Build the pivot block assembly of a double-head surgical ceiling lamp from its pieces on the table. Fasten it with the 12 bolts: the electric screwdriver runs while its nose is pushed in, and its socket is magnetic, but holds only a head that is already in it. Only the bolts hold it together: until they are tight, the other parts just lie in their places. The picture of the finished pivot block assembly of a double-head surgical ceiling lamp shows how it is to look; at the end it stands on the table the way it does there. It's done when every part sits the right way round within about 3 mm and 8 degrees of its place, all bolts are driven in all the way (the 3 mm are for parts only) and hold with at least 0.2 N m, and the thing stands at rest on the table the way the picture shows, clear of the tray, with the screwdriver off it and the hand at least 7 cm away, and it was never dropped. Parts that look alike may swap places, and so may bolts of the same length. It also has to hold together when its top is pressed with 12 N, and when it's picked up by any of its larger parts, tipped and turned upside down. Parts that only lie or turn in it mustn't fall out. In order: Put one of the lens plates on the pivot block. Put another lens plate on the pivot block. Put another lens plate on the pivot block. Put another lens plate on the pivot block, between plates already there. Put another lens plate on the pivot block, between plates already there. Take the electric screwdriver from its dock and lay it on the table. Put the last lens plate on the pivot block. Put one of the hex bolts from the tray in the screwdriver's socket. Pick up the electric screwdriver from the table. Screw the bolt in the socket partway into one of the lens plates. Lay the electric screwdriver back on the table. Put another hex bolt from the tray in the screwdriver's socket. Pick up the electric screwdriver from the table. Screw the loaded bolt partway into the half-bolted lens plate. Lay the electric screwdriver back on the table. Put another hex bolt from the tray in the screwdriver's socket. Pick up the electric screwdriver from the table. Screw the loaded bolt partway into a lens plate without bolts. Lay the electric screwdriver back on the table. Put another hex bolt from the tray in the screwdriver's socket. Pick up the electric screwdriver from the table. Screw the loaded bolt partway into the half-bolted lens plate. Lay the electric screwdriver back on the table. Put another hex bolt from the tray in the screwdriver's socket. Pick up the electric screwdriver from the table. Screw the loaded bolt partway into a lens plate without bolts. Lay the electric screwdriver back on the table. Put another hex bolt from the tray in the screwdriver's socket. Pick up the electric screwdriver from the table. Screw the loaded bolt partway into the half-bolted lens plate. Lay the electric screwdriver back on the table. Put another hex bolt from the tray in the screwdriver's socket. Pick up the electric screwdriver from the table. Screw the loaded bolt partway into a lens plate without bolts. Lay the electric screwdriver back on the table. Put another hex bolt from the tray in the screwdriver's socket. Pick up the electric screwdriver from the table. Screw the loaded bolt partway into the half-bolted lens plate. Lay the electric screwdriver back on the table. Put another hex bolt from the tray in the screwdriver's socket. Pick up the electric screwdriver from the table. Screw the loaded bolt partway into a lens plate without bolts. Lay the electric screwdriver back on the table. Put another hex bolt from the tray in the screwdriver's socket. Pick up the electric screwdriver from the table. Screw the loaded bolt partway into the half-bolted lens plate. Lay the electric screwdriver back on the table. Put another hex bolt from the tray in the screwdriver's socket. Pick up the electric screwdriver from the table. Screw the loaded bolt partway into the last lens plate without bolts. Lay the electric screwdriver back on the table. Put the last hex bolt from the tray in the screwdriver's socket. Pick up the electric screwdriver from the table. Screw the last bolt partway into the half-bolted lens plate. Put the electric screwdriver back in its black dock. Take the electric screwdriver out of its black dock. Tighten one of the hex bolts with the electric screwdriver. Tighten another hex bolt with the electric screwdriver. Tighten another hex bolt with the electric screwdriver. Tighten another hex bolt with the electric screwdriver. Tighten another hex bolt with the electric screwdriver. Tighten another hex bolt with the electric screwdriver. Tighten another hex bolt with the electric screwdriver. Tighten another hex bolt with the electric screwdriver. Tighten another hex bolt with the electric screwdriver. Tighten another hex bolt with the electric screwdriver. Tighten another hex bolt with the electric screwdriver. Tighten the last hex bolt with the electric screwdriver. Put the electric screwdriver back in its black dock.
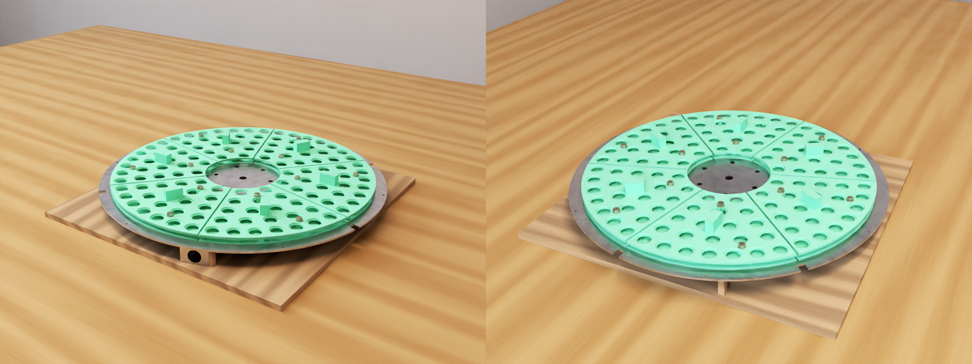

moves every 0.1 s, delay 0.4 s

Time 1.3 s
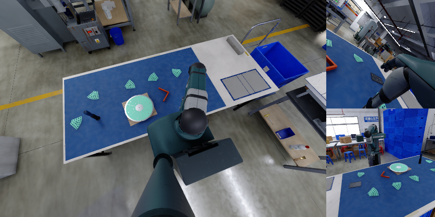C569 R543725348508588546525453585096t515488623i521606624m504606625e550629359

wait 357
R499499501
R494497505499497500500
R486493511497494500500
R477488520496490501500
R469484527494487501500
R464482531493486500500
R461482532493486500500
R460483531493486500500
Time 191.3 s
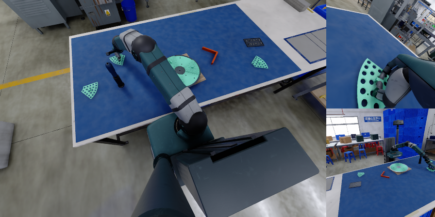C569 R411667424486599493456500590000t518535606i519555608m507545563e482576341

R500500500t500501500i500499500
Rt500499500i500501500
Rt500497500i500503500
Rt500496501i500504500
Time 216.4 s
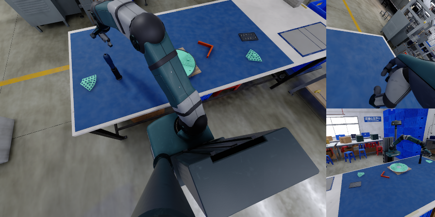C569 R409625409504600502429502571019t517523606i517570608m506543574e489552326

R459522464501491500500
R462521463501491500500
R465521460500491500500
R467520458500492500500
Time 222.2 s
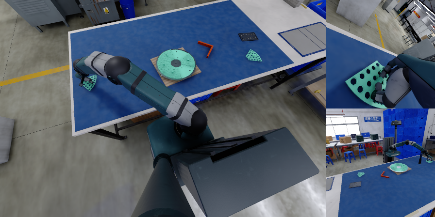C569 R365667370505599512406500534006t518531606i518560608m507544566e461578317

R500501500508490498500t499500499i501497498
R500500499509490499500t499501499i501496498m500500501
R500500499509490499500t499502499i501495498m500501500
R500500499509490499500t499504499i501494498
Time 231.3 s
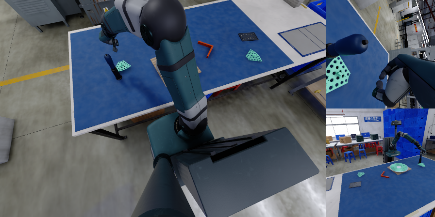C569 R427619406514586548404501527000t518536605i519558606m507544564e501537313

Rm500500502
R498501499
hold
hold
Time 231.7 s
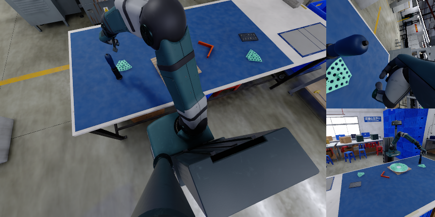C569 R425620405514586549403501526004t517533606i518561608m506543573e501538313

hold
hold
hold
hold
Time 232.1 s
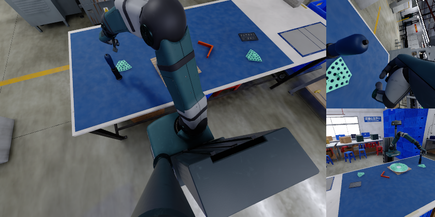C569 R424620405514586549403501525004t517533606i518561608m506543574e500538313

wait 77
R502500502500501500500
R508499507500502500500
R515501512499505501500
R524508512495511503500
R528516507489517506500
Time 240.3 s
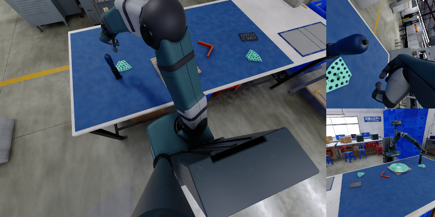C569 R424620405514586549403501525004t517533606i518561608m506543574e500538313

R524523497485521509500
R519528486482523511500
R517531481481525511500
R516531481482525510500
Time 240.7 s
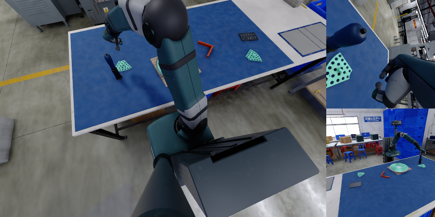C569 R430621408516588545406500533004t517533606i518561608m506543574e501538315

R514530483485522508500
R511530487488518506500
R506529492492512504500
R503529495495507502500
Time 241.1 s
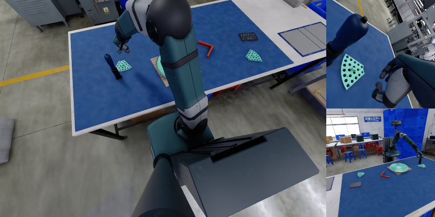C569 R439632403512598517422499562004t517533606i518561608m506543574e503538316

R501523498
R501516500
R501508501
hold
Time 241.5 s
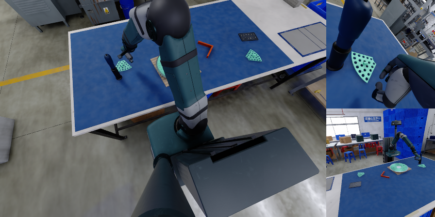C569 R443645396504600497441505580004t517533606i518561608m506543574e502539318

hold
hold
hold
Rt501501500i500502501
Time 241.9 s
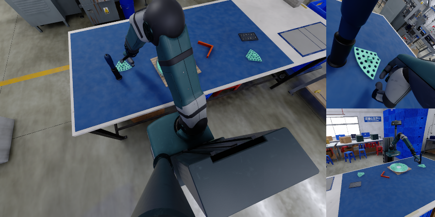C569 R443653396503600495443506582004t517533606i518561608m506543574e500542321

Rt505506501i499510509m500500498
Rt511525497i503529515
Rt515537491i506536513m500498495
Rt510536488i509531506m499498492
Rt506522491i507520499
Rt502511495i506510498m499499495
Rt501506497i504508498m500499497
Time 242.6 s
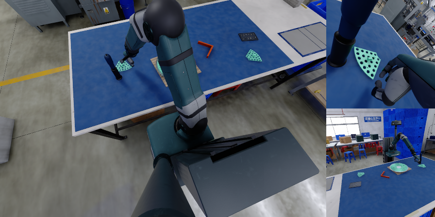C569 R443653396503600495443506582003t522540607i517572617m506543573e500542321

hold
hold
hold
hold
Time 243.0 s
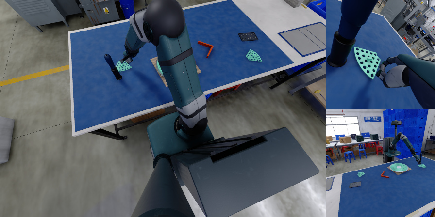C569 R443653396503600495443506582000t533574597i527605622m505541565e500542321

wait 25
R500501500
R501507499
R501514499
R501519500
R501519500
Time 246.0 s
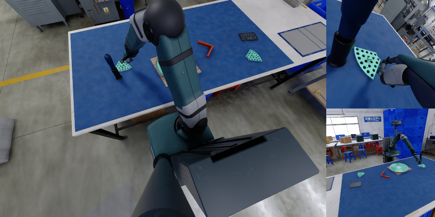C569 R443653396503600495443506582000t533578595i529610621m505540564e500542321

R501516500
R500513501
R500508501
hold
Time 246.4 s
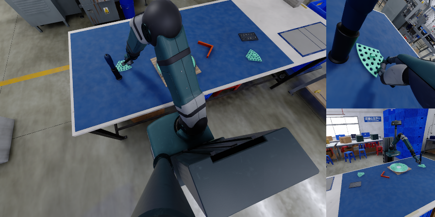C569 R444659395504600495443506582000t533578595i529610621m505540564e499544323

hold
hold
hold
hold
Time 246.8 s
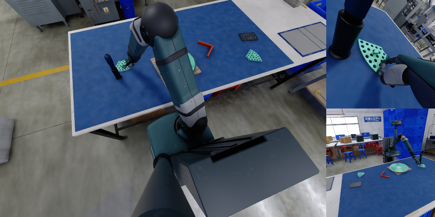C569 R444663396504600495443506582000t533578595i529610621m505540564e497546325

R500501500
R500502500
R500502499
R500502499
R501502499
R500500500
hold
